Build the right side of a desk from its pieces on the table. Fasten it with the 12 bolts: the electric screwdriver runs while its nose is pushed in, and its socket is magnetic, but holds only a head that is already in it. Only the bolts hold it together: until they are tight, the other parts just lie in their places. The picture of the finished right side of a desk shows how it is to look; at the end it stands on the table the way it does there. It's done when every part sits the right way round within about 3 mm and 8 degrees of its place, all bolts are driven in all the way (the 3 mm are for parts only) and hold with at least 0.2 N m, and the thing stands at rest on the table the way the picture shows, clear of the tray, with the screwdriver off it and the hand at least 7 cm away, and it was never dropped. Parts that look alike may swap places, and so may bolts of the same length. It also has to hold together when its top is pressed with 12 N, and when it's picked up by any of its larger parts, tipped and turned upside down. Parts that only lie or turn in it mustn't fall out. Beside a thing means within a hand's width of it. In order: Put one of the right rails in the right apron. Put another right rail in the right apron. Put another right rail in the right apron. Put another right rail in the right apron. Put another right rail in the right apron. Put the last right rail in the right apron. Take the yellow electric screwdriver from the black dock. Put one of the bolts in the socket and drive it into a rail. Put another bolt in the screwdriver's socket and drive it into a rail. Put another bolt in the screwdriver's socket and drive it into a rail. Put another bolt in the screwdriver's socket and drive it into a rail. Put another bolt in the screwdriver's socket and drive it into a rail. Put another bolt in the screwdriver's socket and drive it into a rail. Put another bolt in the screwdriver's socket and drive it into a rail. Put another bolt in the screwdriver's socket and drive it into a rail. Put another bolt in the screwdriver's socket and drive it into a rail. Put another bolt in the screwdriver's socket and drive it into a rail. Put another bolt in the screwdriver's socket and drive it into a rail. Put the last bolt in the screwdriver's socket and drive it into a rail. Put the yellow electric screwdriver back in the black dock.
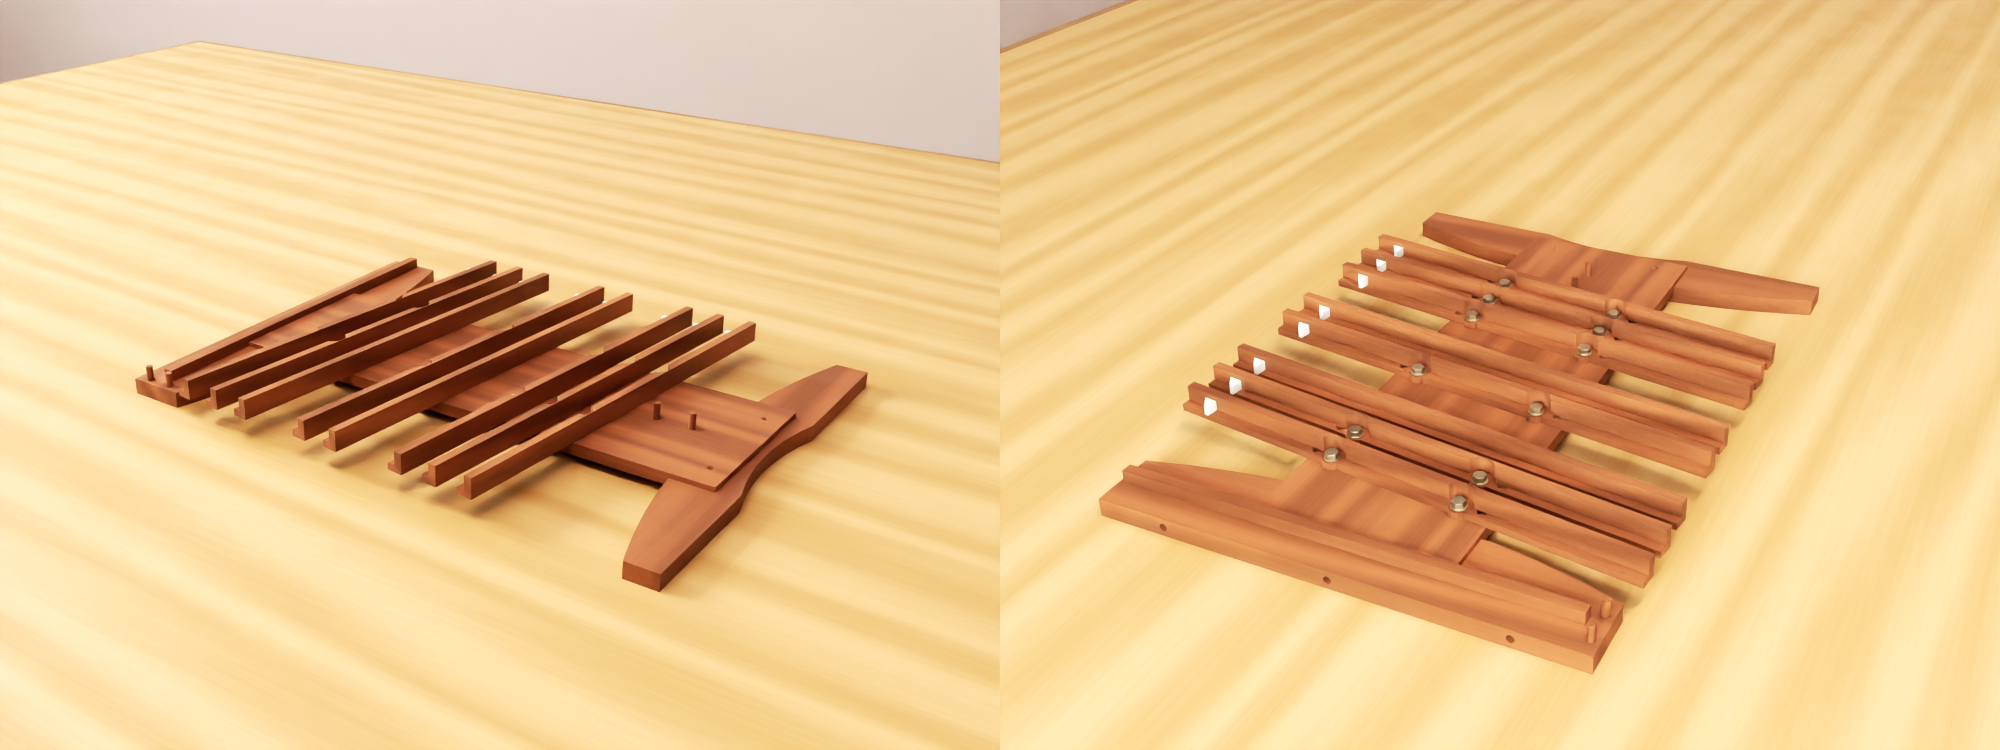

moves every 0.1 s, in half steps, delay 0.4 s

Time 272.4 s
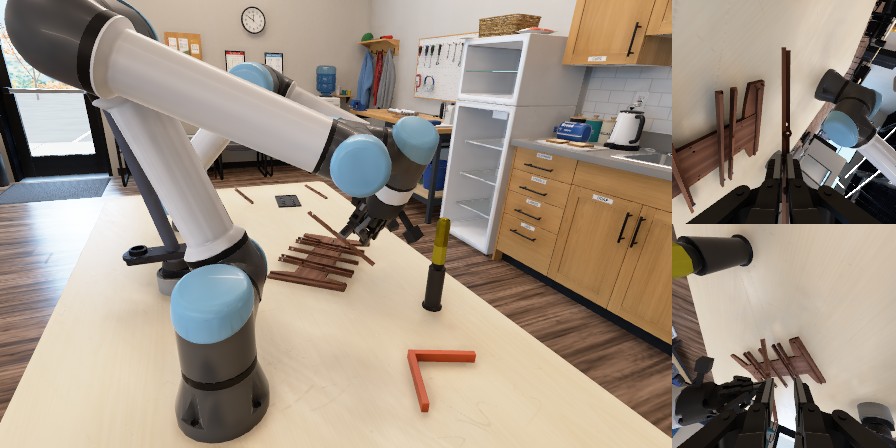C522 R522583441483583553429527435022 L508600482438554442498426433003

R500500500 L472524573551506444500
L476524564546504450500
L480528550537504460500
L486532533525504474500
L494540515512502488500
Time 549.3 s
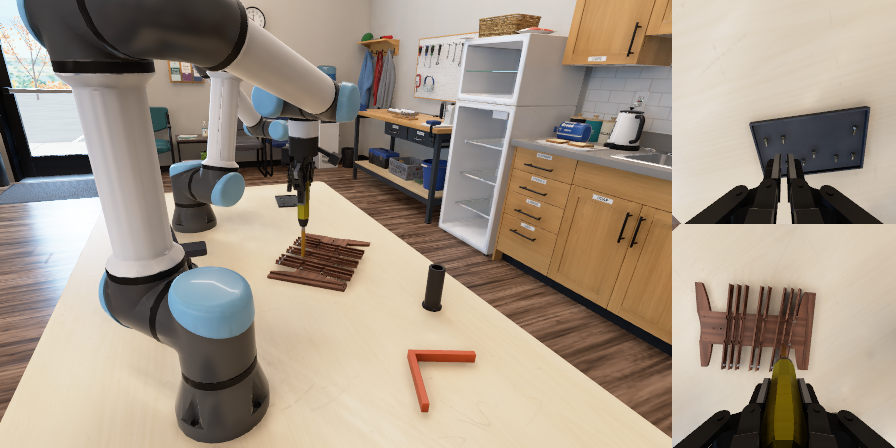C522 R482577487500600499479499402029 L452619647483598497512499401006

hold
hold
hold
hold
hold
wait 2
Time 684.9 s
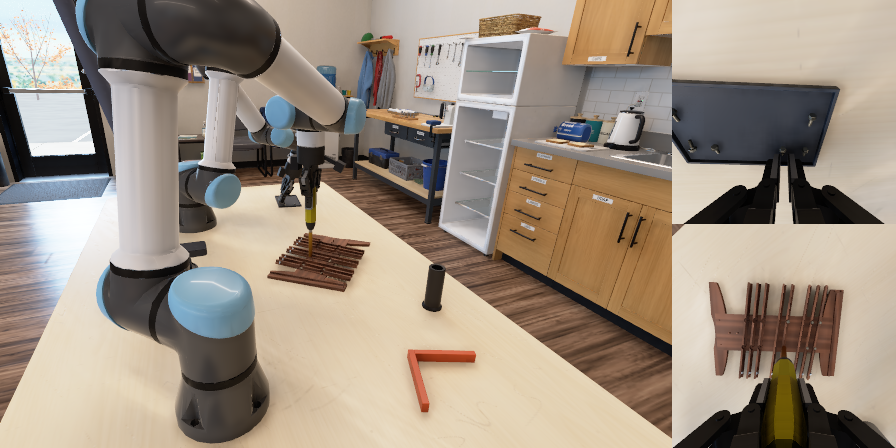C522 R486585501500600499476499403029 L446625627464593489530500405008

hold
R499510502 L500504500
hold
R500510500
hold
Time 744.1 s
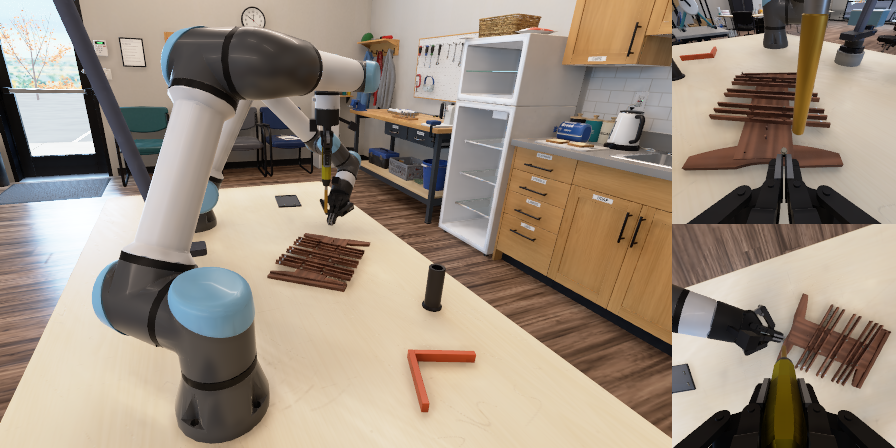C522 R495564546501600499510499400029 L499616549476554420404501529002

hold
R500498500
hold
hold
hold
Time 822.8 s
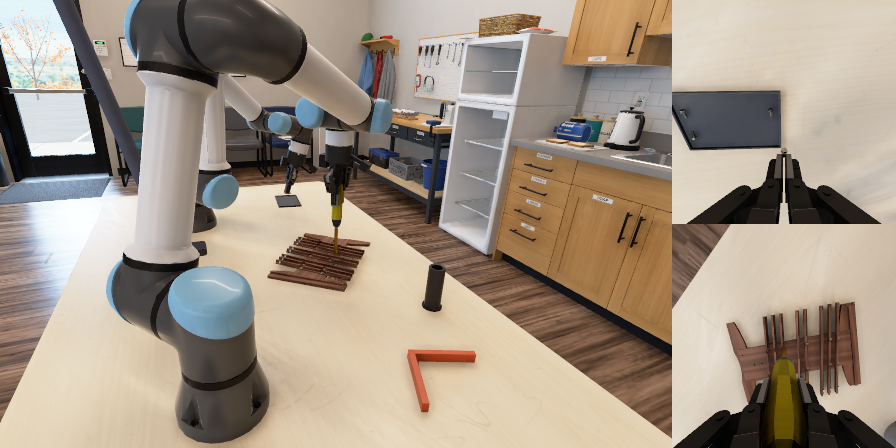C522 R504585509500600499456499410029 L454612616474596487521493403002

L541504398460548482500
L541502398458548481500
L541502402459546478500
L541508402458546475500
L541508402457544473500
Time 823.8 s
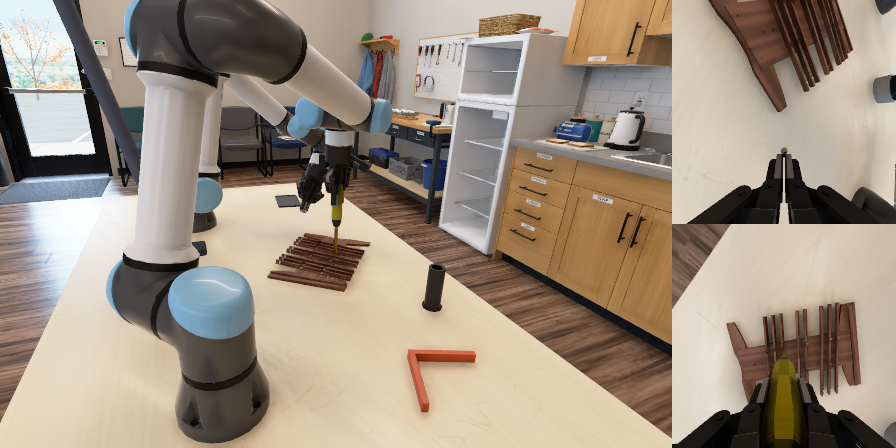C522 R504585509500600499456499410029 L476612563472581448431446453002

L541502402460534461500
L541504402461532459500
L538504409463528460500
L533504420466524463500
L523516442475516474500
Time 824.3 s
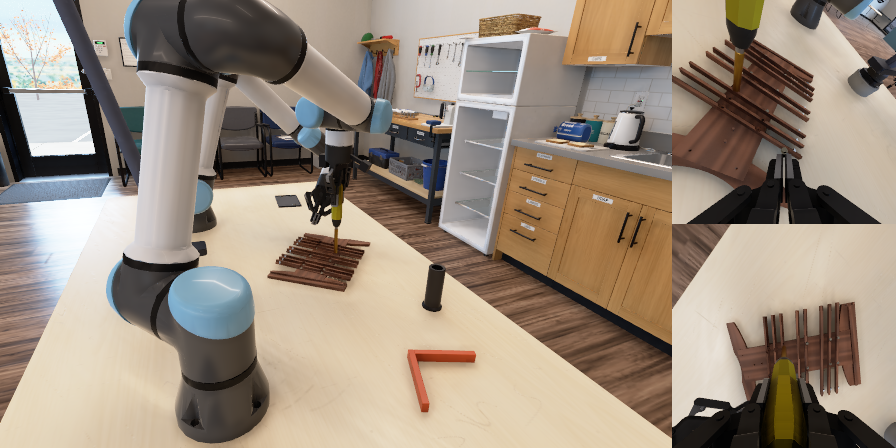C522 R504585509500600499456499410029 L488613536473568432407464501002

L515530465486508483500
L507534484492504492500
L502528495
L500518500
L500512500
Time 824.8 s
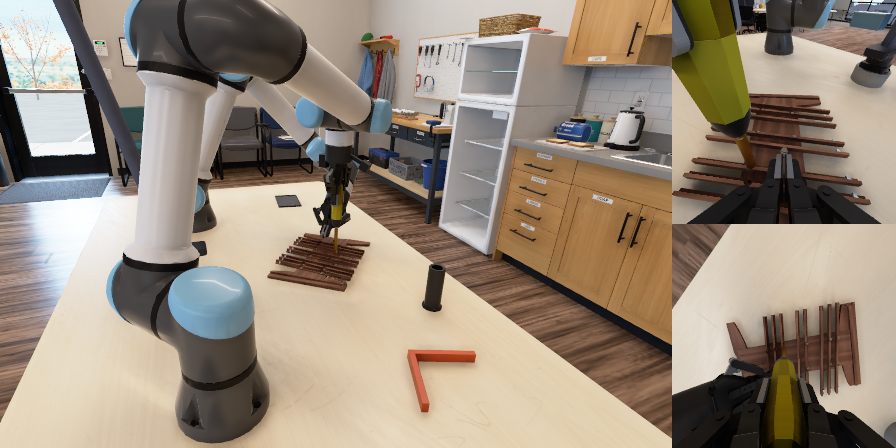C522 R504585509500600499456499410029 L496615516475555421404497529002

L500508500
L500508500
hold
hold
L500504500501500498500
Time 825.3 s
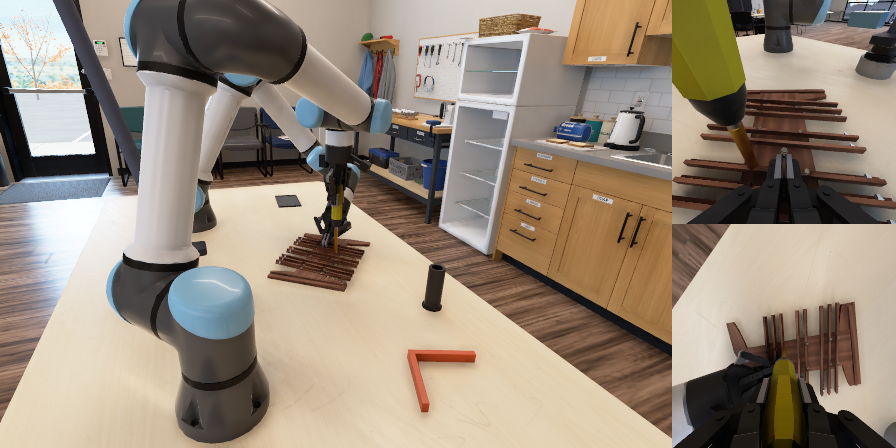C522 R504585509500600499456499410029 L496621514475554420404500530002

hold
hold
hold
hold
hold
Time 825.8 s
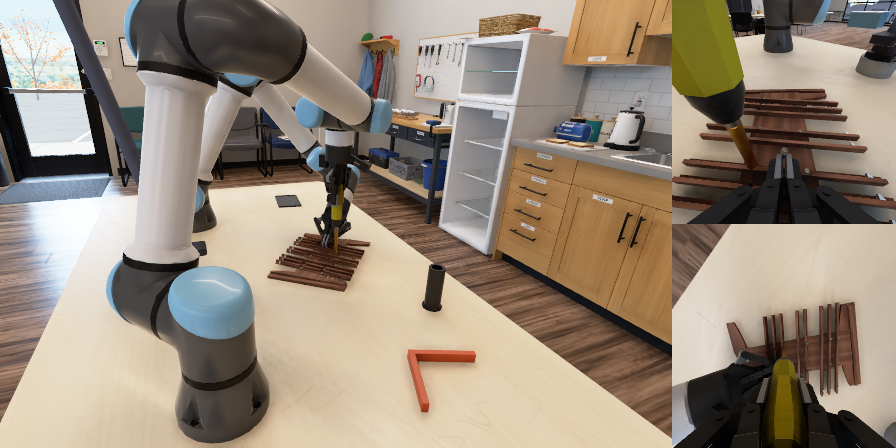C522 R504585509500600499456499410029 L496621514475554420404500530002

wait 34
R499500497
R498488495
R500476496
R501464498
R500442509
R496426520
R493418536 L500490504
R489422550 L500474511500500500500
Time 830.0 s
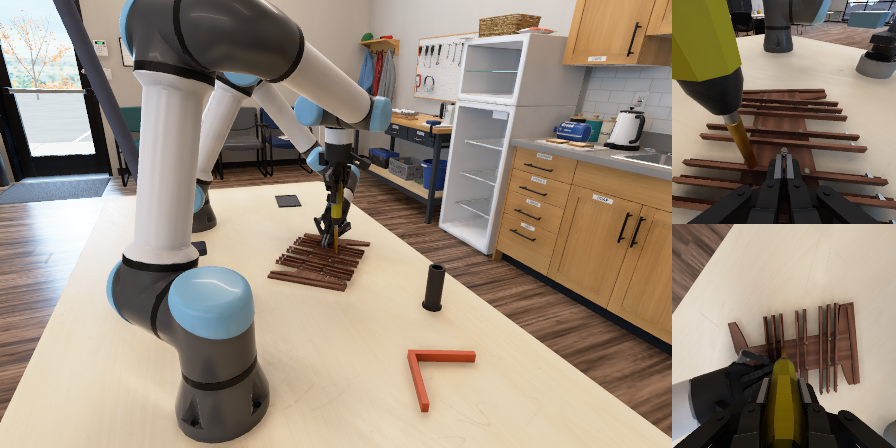C522 R504583508501600500456500410029 L496621514475554420404500530002

R484434567498500499500 L499474537497500501500
R480448581 L498490569
R479464591 L498498593495500502500
R482476595501500498500 L500500600494502504500
R483500589 L499498598494502504500
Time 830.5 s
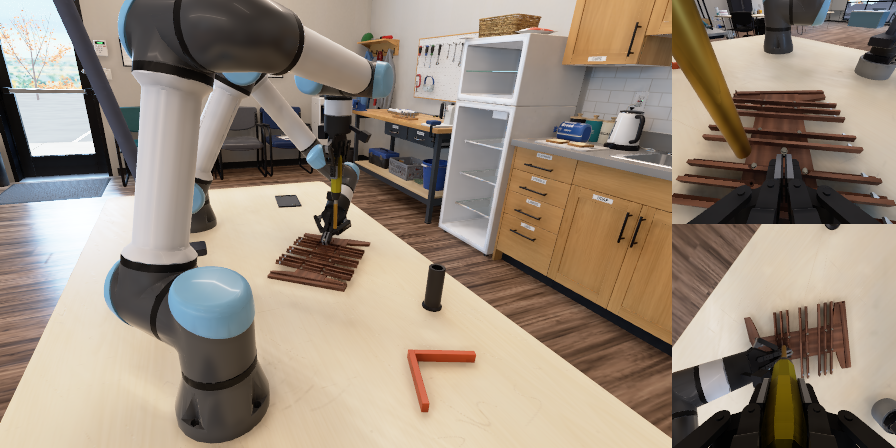C522 R503564515501600499456500410029 L496618515476554420404500529002

R485520574501500498500 L498494589495502502500
R488532556 L500494574
R490532542 L501496562497500503500
R493524530 L500498546
R497516521501500498500 L502500531497502501500
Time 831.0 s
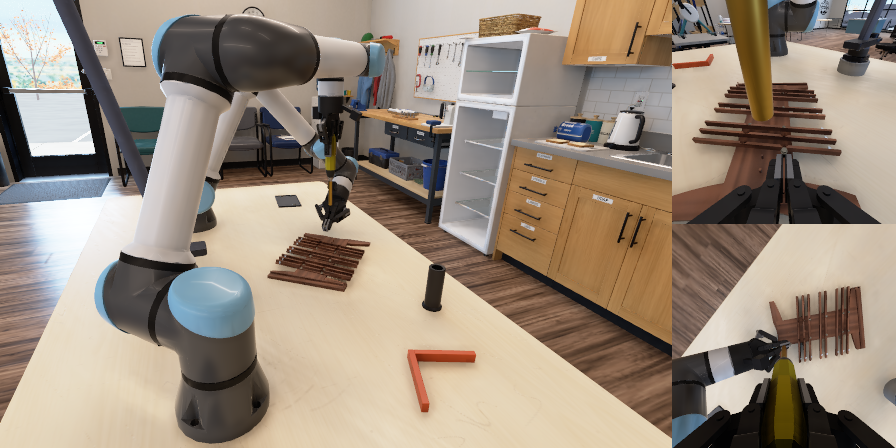C522 R498556539502600498456499410029 L496617538475550417404500529002

R498506510 L500500515
hold
hold
R500498500
L502500501
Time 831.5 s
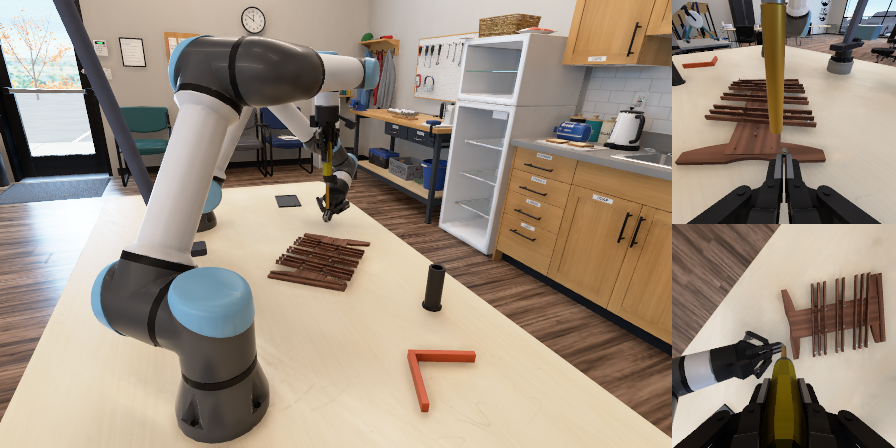C522 R495563550503600498456500410029 L496616553474548416404500529002

hold
L500500500
hold
hold
hold
hold
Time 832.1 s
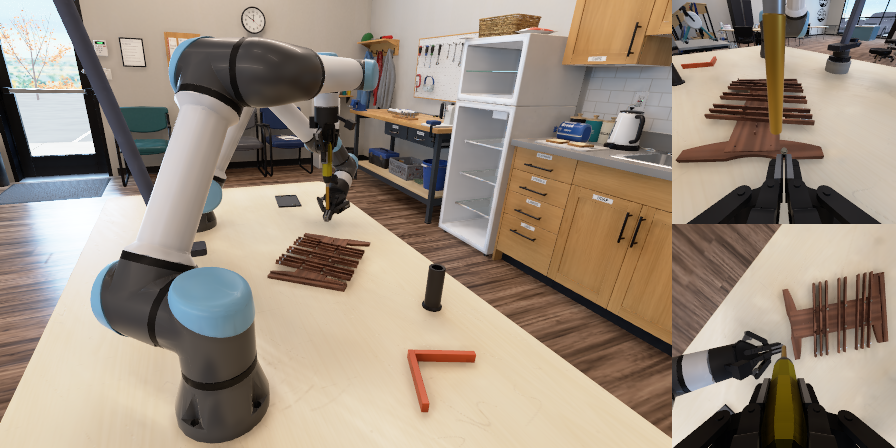C522 R495564550503600498456500410029 L496616554474548416405500530002

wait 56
R500500500500496500500
R497506501500486500500
R494512504500474500500
R491516505500466500500
R493516506500464500500
R496514505500470500500
R499510502500478500500
R500506500500484500500
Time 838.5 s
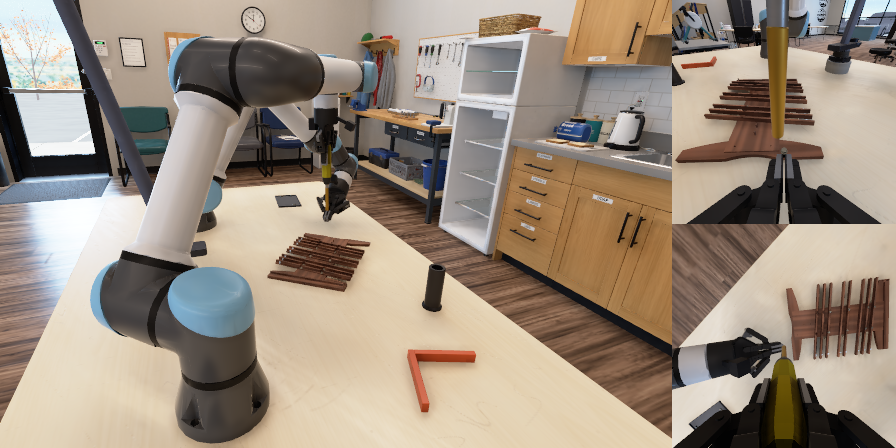C522 R495565551504600499466500406029 L496616554474548416405500530002

R500502500500490500500
hold
hold
hold
hold
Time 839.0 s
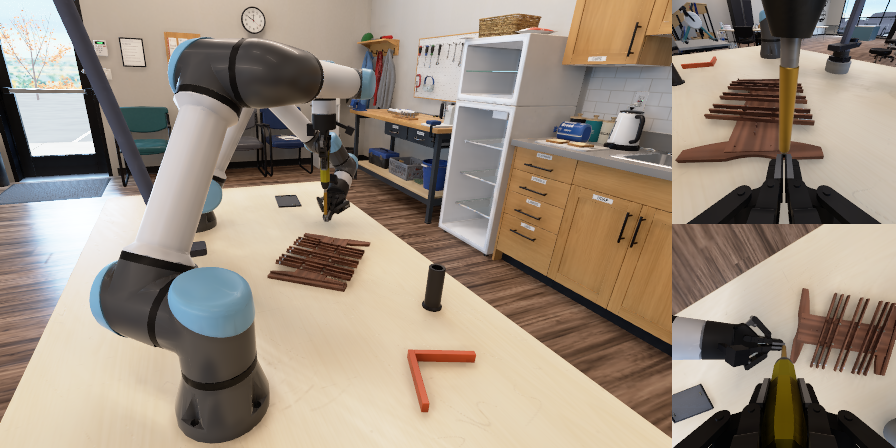C522 R494569552504600499490500400029 L496616554474548416405500530002

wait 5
R498500499
hold
R501500498
R501500498
hold
R500500500
R500502500
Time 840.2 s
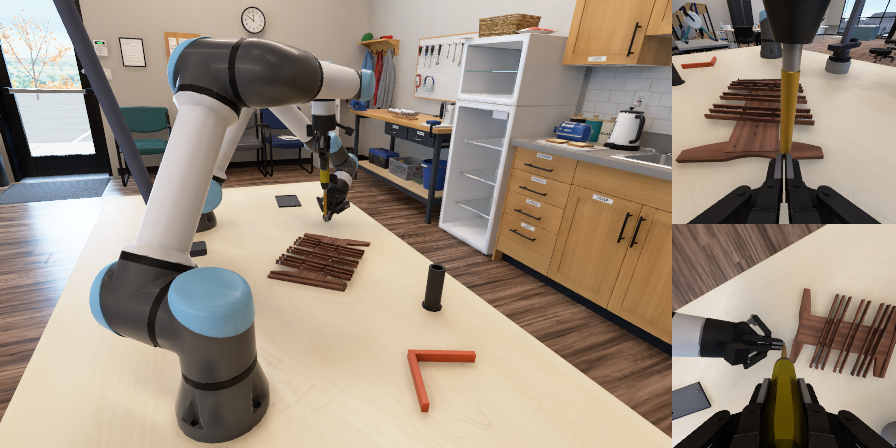C522 R493569551504600499492500400029 L496616554474548416405500530002

hold
hold
R499500497
R499502497
R501502498 L500498500
R500502500
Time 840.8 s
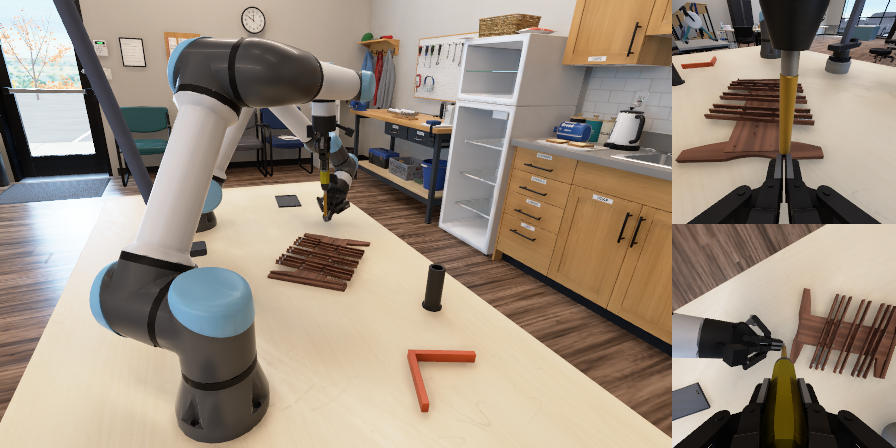C522 R493570551504600499492500400029 L496616554474548416405500530002

hold
hold
R501502498
hold
hold
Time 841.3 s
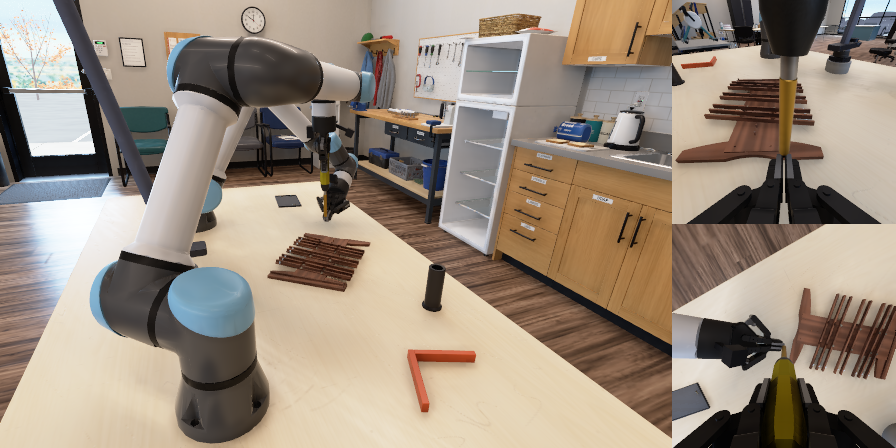C522 R493571551504600500492500400029 L496615554474548416405500530002

hold
hold
hold
R498502499
hold
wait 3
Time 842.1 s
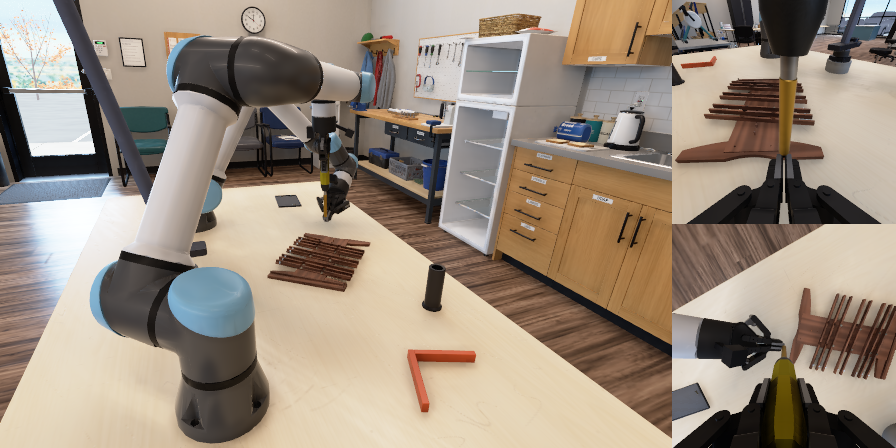C522 R493571551504600500492500400029 L496616554474548416405500530002

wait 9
L500500500498498499514
L500500500498498499508
R502500501 L499500502500500500500
R502496501500500500500
R501496498 L501498503
R504492491 L506488516
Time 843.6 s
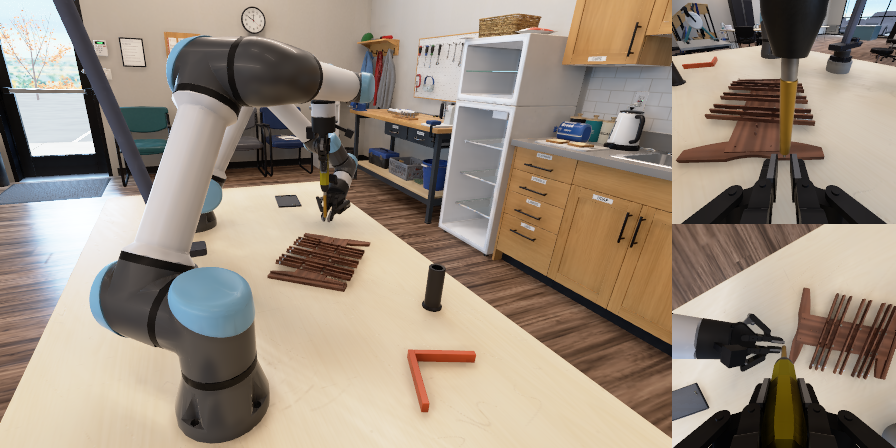C522 R493571551504600499492500400029 L496616554475548416404501529021

R507488479 L507478534
R514492458499500502500 L501474553505502498500
R520500439 L489476565512502492500
R527500424501500503500 L474482578519504487500
R528498416 L460492592527506483500
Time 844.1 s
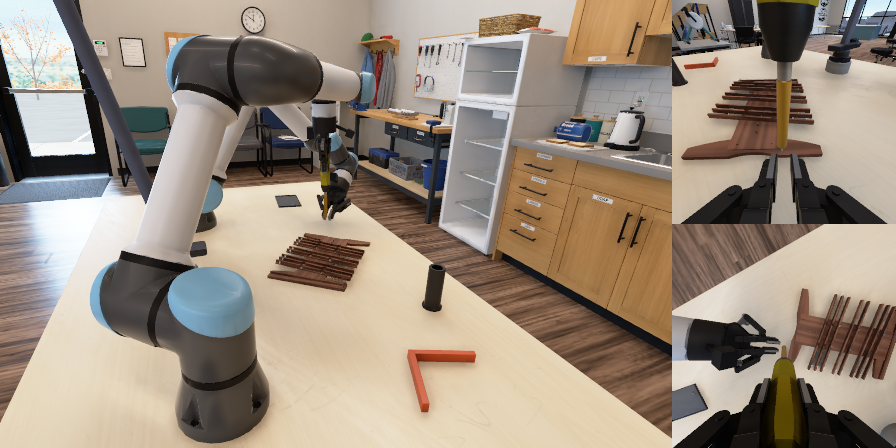C522 R494571549504600499492499400029 L497614557475548416404501529014

R529498414 L456496594531508483500
R527502418499500502500 L455496592531508483500
R525502424 L456494594534510482500
R519502436 L456494594534510482500
R513510455 L456496594533510484500
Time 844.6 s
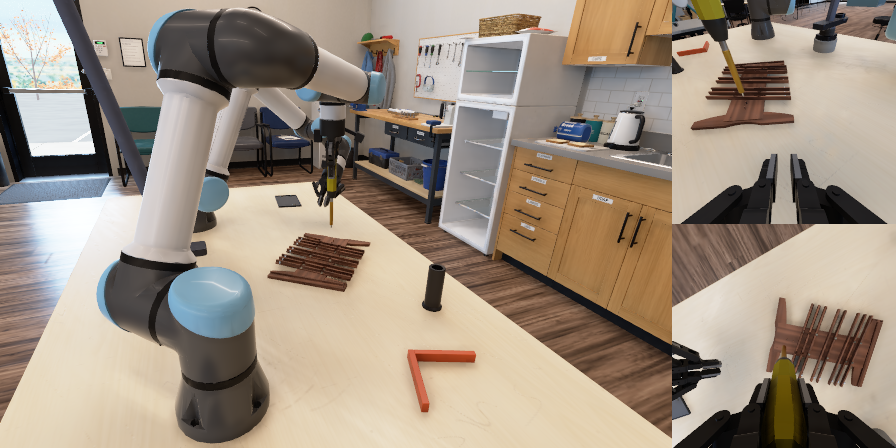C522 R500571531502600500492500400029 L490609578478563426406506532014

R508520473499500502500 L456496596535510485500
R500522489 L456494594534512487500
R500516500 L456494596534512487500
R499508502 L454496595534512487500
L455496592534512487500
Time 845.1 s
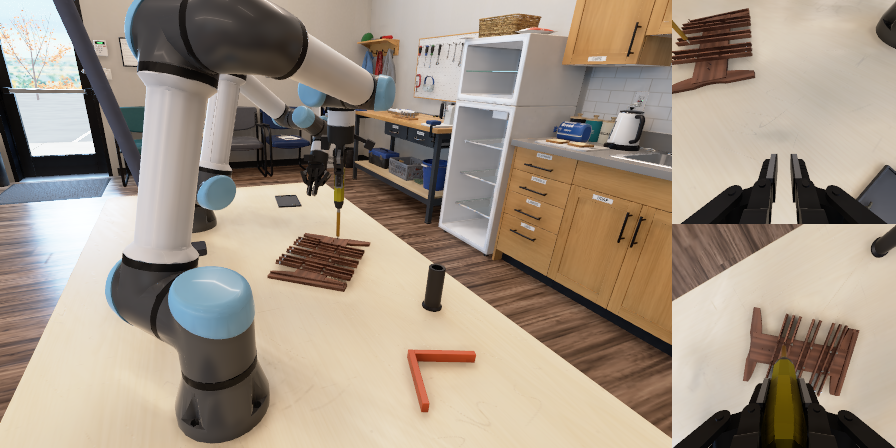C522 R506573514501600500492500400029 L479608604486585449410510542014

L457492588533512488500
L459490583533510490500
L465492570527508492500
L473496556522506494500
L480498541517506496500
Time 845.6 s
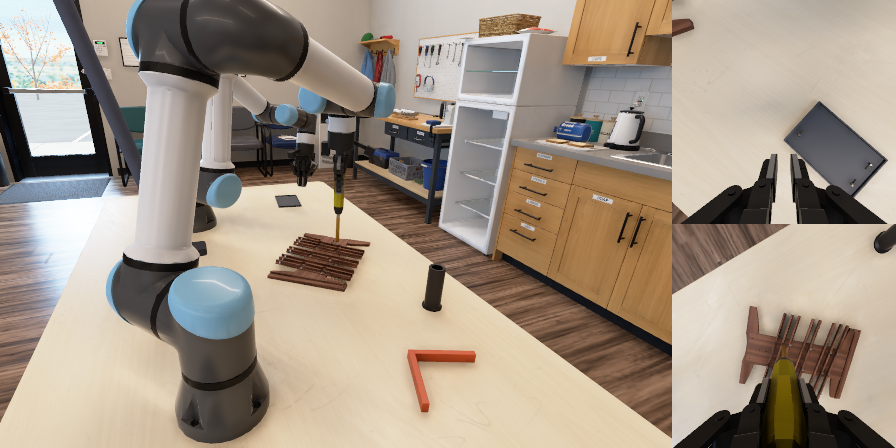C522 R506577513500600500492500400029 L466606629494597477416507554014

L485498528512504497500
L491500516508502497500
L498500505
hold
hold
